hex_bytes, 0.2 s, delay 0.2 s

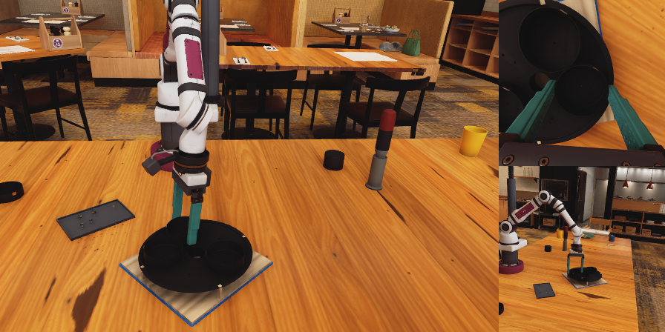R -116 469 656, -11 99 -5, -52 -1 86, 72. Camera 519, 2 44 90, 100 -4 0

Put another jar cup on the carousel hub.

8018007FA800800800000
